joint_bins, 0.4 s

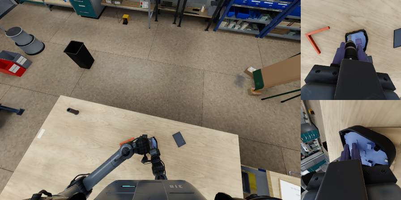R joints -39 3 -40 87 28 -2 81, 176 -9 50, 70 19 -69, -65 -25 -72, 8. L joints -13 19 -48 122 -24 -95 72, 207 36 200, 11 -1 -99, -6 -100 0, 31. Torso joints 623. Base. Head 0 69. Camera 216 0 970, 36 0 -93, 0 -100 0

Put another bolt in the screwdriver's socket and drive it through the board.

128 128 128 128 128 128 128 51 130 129 126 125 128 131 130 0 128 128 128 128 128 128
